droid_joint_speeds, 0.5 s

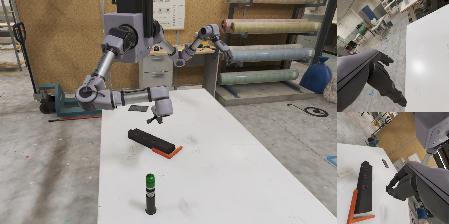R joints -13 56 122 111 -92 -107, 266 -274 243, 6 44 -90, -66 69 29, 0, tips 15 40 124, 21 51 125, 5 43 69, -12 41 61, -27 39 55. L joints 26 36 123 55 -103 0, 500 332 424, 0 0 -100, -87 50 0, 96, tips 15 12 123, 26 -105 124, 5 -106 125, -16 -106 122, -40 -102 103. Torso joints 565. Base. Camera 599 -1286 831, -25 86 -45, 96 28 2

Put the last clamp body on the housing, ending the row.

[0.01, -0.03, 0.01, -0.02, -0.01, 0.01, 1.00, 0.000, 0.000, 0.000, 0.000, 0.000, 0.000, 0.000, 0.000, 0.000, 0.000, 0.000, 0.000, 0.000, 0.000, 0.000, 0.00, 0.02, -0.01, 0.01, 0.01, 0.00, 0.00, 0.000, 0.000, 0.000, 0.000, 0.000, 0.000, 0.000, 0.000, 0.000, 0.000, 0.000, 0.000, 0.000, 0.000, 0.000, 0.000, -0.012, 0.046, 0.133]
